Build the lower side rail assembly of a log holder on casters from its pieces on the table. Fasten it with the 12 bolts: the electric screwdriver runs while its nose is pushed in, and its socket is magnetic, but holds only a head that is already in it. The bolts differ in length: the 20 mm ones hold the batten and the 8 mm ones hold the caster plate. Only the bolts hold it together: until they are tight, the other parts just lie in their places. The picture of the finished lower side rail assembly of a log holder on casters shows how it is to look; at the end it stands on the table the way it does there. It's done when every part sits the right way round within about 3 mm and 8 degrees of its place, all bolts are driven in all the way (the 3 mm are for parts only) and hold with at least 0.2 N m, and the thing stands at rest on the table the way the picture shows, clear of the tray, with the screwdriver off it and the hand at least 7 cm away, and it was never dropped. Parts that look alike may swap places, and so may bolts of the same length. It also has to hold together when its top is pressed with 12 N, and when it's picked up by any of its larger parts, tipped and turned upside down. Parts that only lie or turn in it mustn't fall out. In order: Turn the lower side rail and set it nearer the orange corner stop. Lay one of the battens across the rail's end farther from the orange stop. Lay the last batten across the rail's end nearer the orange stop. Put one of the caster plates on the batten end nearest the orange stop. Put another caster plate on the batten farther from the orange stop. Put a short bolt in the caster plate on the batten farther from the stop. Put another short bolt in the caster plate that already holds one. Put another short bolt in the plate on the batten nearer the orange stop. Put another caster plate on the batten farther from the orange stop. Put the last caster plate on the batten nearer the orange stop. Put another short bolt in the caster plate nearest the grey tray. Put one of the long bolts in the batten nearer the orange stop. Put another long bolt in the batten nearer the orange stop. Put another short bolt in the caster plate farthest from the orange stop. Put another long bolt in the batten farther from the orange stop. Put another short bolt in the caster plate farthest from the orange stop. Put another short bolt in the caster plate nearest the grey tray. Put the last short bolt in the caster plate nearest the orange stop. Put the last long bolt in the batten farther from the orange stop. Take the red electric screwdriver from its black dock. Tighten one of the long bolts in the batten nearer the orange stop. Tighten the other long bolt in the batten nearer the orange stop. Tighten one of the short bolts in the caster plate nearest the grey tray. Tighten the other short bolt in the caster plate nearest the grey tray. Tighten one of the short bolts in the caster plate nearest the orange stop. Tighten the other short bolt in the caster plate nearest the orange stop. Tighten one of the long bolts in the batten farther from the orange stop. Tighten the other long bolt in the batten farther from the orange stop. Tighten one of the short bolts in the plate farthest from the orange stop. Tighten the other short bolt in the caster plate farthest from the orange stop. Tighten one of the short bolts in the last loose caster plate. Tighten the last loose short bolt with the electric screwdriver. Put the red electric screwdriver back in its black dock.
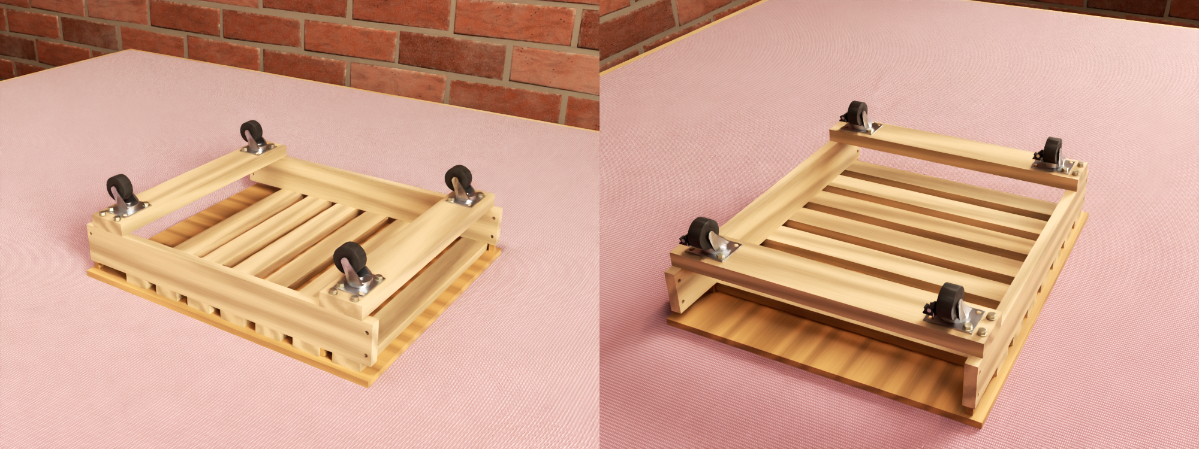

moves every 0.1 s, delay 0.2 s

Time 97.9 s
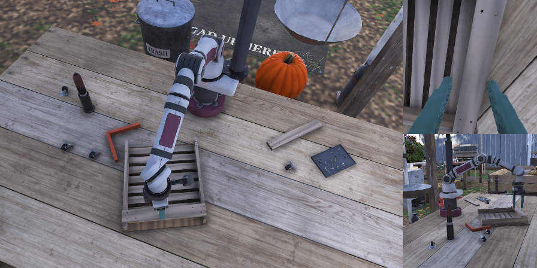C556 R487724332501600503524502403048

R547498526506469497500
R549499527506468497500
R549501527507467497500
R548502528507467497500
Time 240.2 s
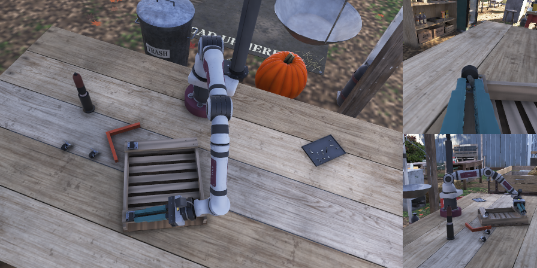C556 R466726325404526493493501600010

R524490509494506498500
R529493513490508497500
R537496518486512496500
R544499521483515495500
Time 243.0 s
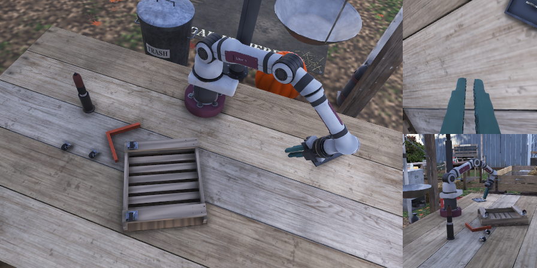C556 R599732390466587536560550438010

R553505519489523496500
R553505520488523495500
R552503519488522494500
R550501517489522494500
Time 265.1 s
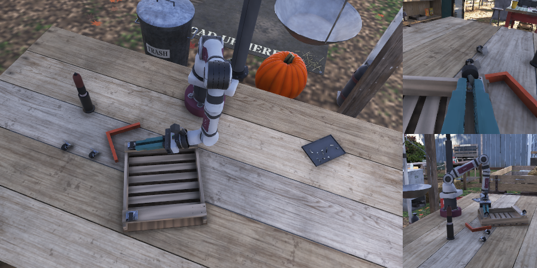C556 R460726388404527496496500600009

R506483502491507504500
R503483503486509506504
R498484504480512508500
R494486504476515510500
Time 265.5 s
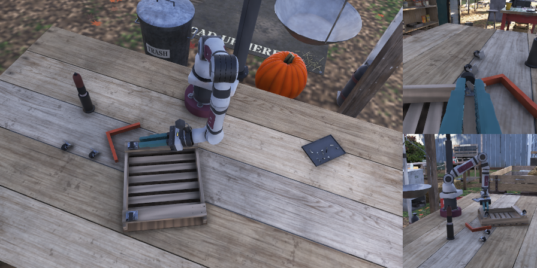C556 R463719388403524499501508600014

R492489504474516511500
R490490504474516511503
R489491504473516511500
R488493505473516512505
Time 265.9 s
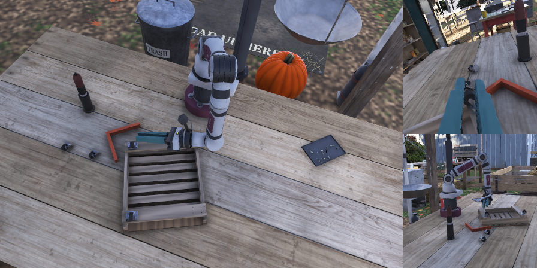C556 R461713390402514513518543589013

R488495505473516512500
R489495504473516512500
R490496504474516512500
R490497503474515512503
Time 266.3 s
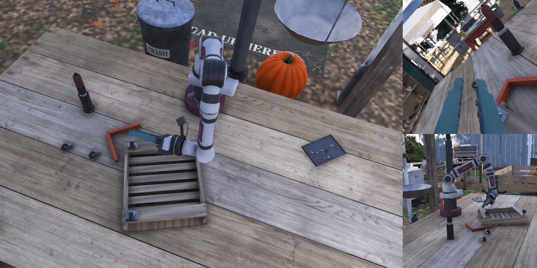C556 R456710392406508534527578557018

R490498503474515513500
R490499503474516513500
R491501503475517513500
R491502503476517514504
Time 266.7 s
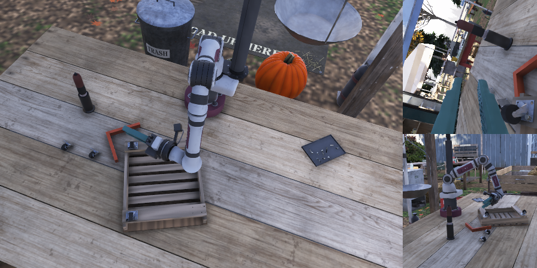C556 R451709393415510552520597514021

R490503503476517514500
R490504503476517514500
R490505502476517515500
R490507501477518515503
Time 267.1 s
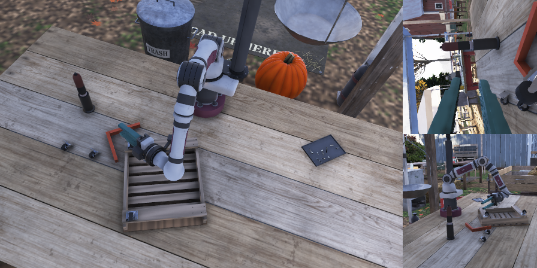C556 R447710394429518568499596473025

R490508500478519515500
R490508500478519515500
R490509500478519515500
R490511499479520515500
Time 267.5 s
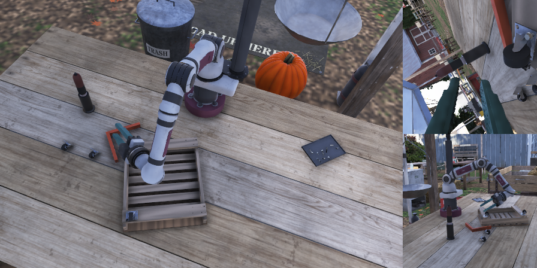C556 R443713394445531578468578446028

R489513498480521515500
R488513498480521516505
R488513497480522515500
R489512496481522515500
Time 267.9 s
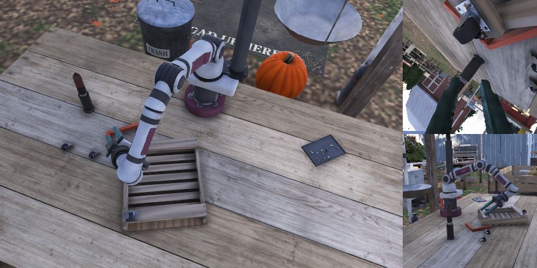C556 R438717394462546580435548441028

R489512495482523515500
R488512494482523515500
R487512493482524514500
R486513493482524513500
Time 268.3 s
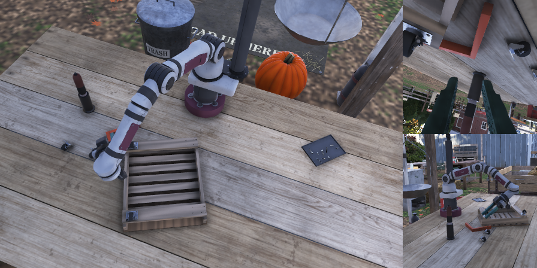C556 R433723392477562575410515460033

R485513492483525513503
R485512491484526513500
R484512491484525513500
R485512491485523512495
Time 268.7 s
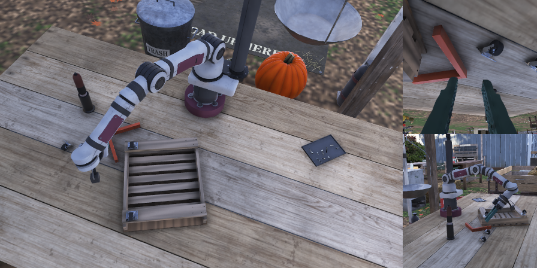C556 R427728389490578562401490496033

R488511491488520509500
R490508493490516507500
R493505495493511505500
R495503497496506503500
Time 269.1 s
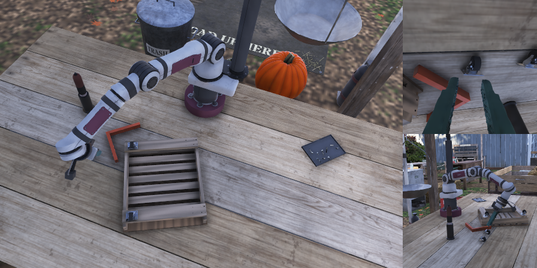C556 R421733385496588547409477535031

R497502498498502501500
hold
hold
hold
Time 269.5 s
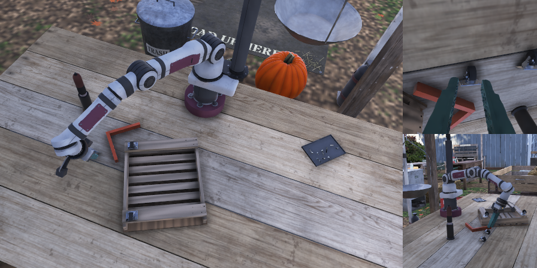C556 R419735383497591541415476547031

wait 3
R500503502
R500507504
R499512505
R500517507
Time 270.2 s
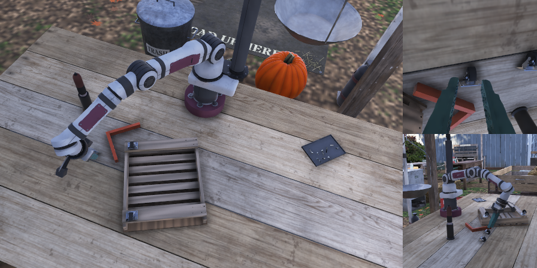C556 R419735383497591541415476547031

R500515506
R500510504
R500505502
R500502501
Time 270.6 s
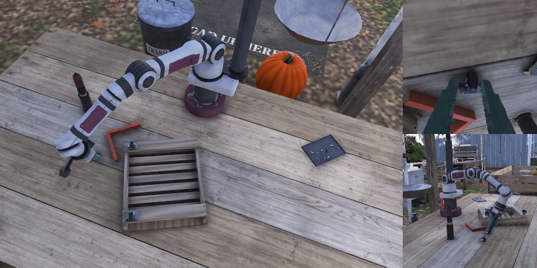C556 R419741386497591541415476547031

hold
R500500500500500500469
hold
hold
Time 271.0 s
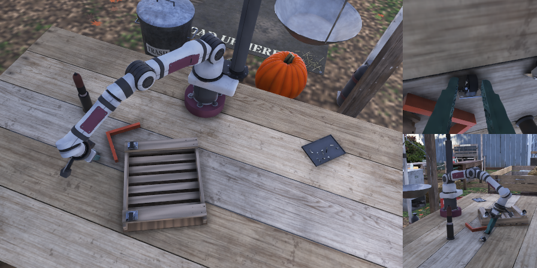C556 R419743386497591541415476546031

R500500500
hold
hold
hold
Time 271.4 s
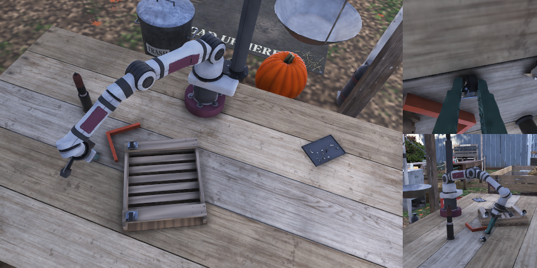C556 R419743386497591541415476546019

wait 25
R500498500
R501496500
R502492500498500499500
R504487500495500498500
R508483499490499495500
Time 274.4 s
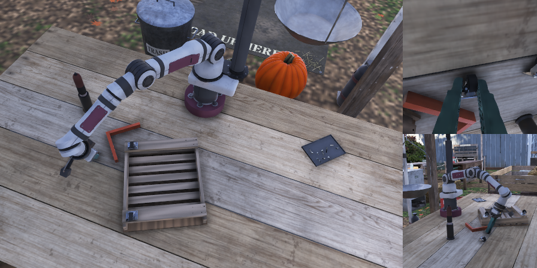C556 R419742387497591541415477546019

R511480498485497492500
R515479497479496490500
R519479497474495488500
R520479496471495488500
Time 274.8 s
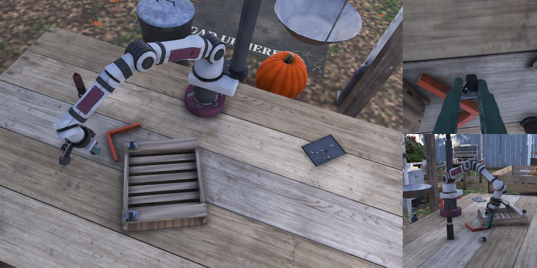C556 R423734386504597523412493546019

R521480495469494489500
R520481495467493491500
R518481495466494493500
R517481496466495496500
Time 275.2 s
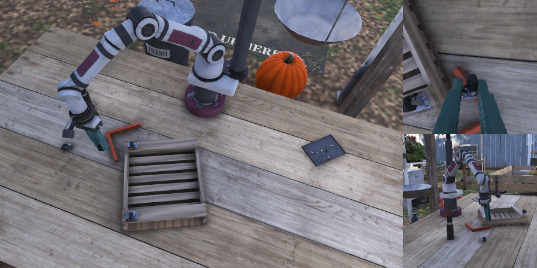C556 R432725385520596482410526534019

R517481497466496498500
R518481498465497500500
R520482500465498501500
R523485502466499503500
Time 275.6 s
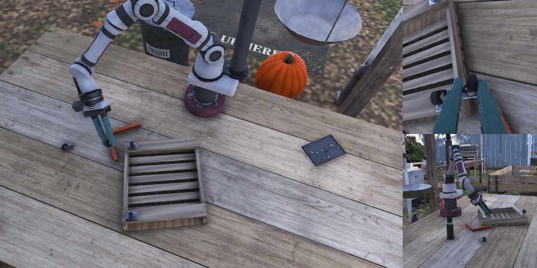C556 R439717384528575439410542510019

R525488502467500505500
R529493504468501507500
R534498507470501508500
R536503510472502508500
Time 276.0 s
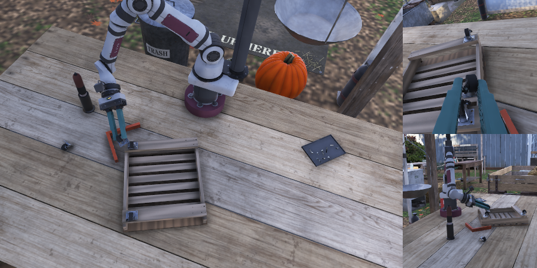C556 R450711385525538411408537490019

R536507512475503509500
R533512511479504509500
R528517509484503507500
R520518508489502505500
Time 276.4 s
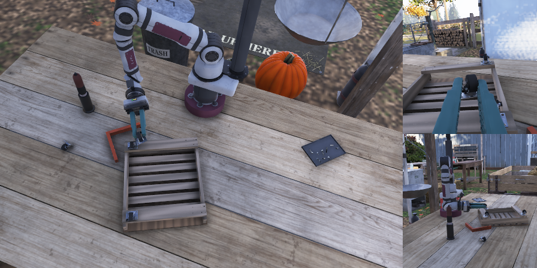C556 R465713390518503402403520483019

R513517506493502504500
R507513503
R503508501
R501504500
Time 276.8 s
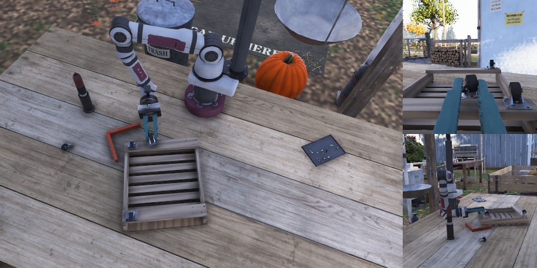C556 R473721393514489402402510484019

hold
hold
hold
hold
hold
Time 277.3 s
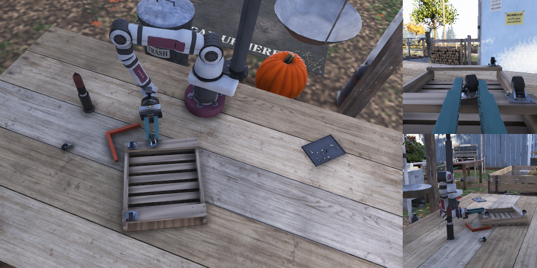C556 R473722393515489402402510484019

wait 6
R500500500499501500500
R499502500499502500500
R499503500499503499500
R500504500499503498500
hold
R500502500
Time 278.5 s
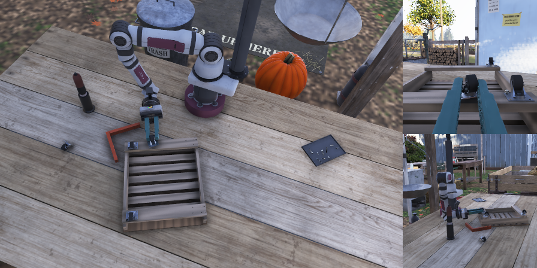C556 R473723393512488401401511487019

R500502500
R500502500
hold
hold
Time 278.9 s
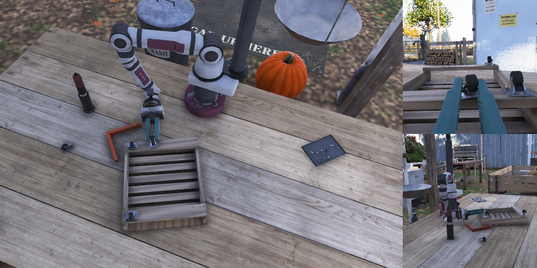C556 R473724393510487401401512488019

hold
hold
R500501500500500501514
R500501500500500501512
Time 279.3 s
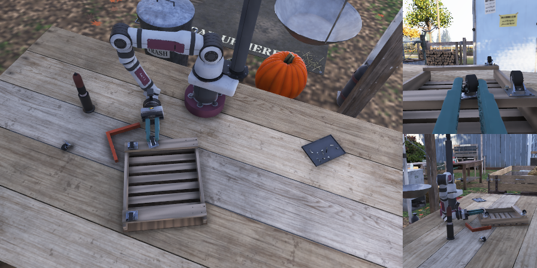C556 R473724393510487401401512488019

R500500500501500500500
hold
R500500500500500500500
hold
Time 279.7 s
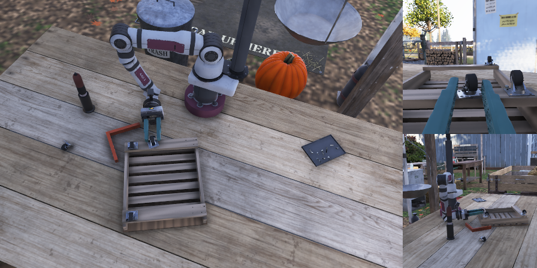C556 R473725393510487401401511488031

hold
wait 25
R500500501
R500500503
R499501505
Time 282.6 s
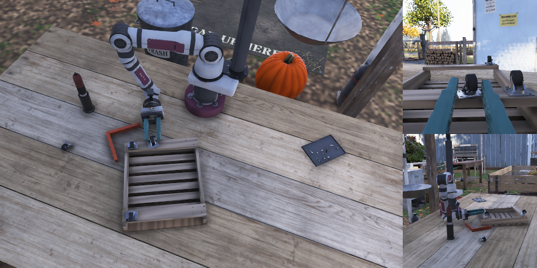C556 R473725393510487401401511488031

R499501506
R500500507
R500500508
R500501507
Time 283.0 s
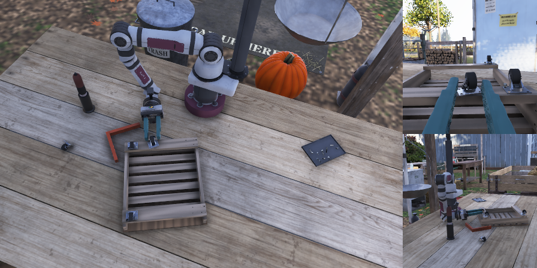C556 R472725395510487401401511488031

R500501505
R500499503
R500498502500498501500
R500497501500497502500
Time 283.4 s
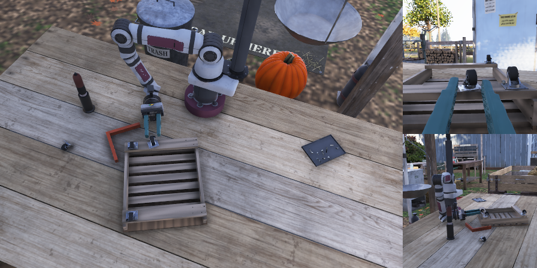C556 R472725398510487401401511488031

R499494501501496504500
R499492501501494505500
R500491502501493506500
R501490502501492507500
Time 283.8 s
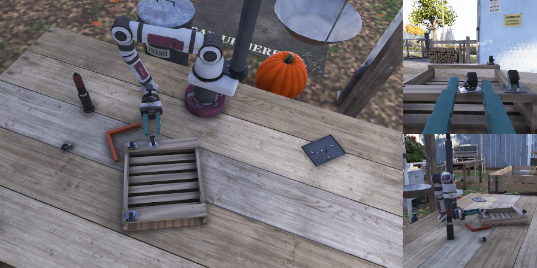C556 R472723399515488402402508484031

R501491501502491507500
R501492500503490508500
R502493500504489508500
R502494500504488509500
